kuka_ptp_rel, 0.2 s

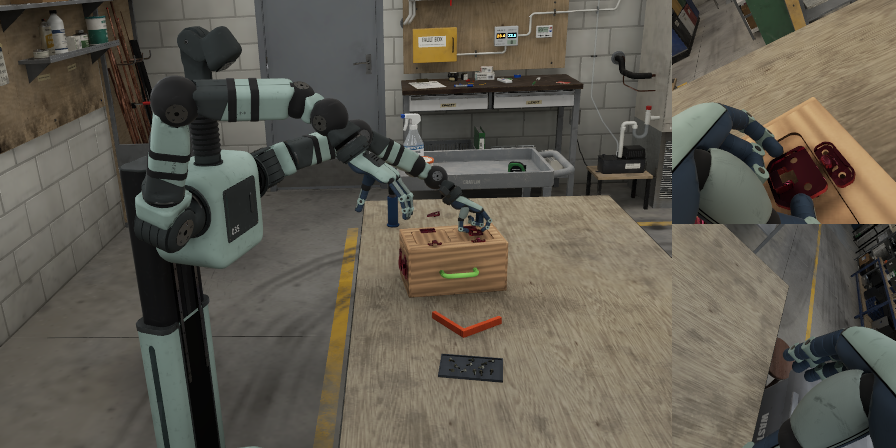R joints 162 15 36 96 44 -30 -13, 531 -140 473, 0 0 -100, 100 0 0, 81, tips 13 -10 103, 18 89 104, 3 89 105, -11 90 102. L joints 113 50 -13 54 -32 -19 3, 571 561 167, 21 -39 -90, -89 -45 -1, 22, tips 13 -15 91, 14 -63 91, 5 -37 56, -9 -35 49. Torso joints 755. Base. Camera 926 -1287 892, -37 86 -34, 92 38 -5

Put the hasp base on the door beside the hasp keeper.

L: PTP_REL {A1 -1.85, A2 0.02, A3 1.18, A4 -0.73, A5 -0.06, A6 0.55, A7 0.05}
L: GRIP(7.5)
L: SET_ring({ring_x 0.0, ring_y 0.0, ring_z 2.0})
